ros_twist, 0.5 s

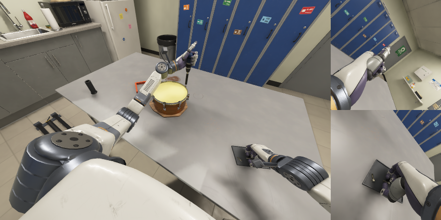R 493 -200 2, 0 0 -100, 92 40 0, 5, tips 17 33 107, 18 62 108, 6 43 74, -10 40 66, -21 39 60. L 731 204 318, 26 -96 12, -95 -28 -17, 0, tips 66 -94 80, 22 -38 71, 5 -37 69, -11 -34 67, -27 -38 70. Base. Head 32 48. Camera 117 43 564, 57 36 -74, 54 -84 0

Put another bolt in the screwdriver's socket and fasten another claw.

right_twist: {linear: {x: 0.001, y: 0.000, z: -0.006}, angular: {x: 0.00, y: 0.00, z: 0.00}}
right_gripper: {position: 0.004}
right_thumb: {thumb_x: 0.000, thumb_y: 0.000, thumb_z: 0.000}
right_index: {index_x: 0.000, index_y: 0.000, index_z: 0.000}
right_middle: {middle_x: 0.000, middle_y: 0.000, middle_z: 0.000}
right_ring: {ring_x: 0.000, ring_y: 0.000, ring_z: 0.000}
right_little: {little_x: 0.000, little_y: 0.000, little_z: 0.000}
left_twist: {linear: {x: 0.000, y: 0.000, z: 0.000}, angular: {x: 0.00, y: 0.00, z: 0.00}}
left_gripper: {position: 0.000}
left_thumb: {thumb_x: 0.000, thumb_y: 0.000, thumb_z: 0.000}
left_index: {index_x: 0.000, index_y: 0.000, index_z: 0.000}
left_middle: {middle_x: 0.000, middle_y: 0.000, middle_z: 0.000}
left_ring: {ring_x: 0.000, ring_y: 0.000, ring_z: 0.000}
left_little: {little_x: 0.000, little_y: 0.000, little_z: 0.000}
cmd_vel: {linear: {x: 0.000, y: 0.000}, angular: {z: 0.000}}
head: {pan: 0.00, tilt: 0.00}
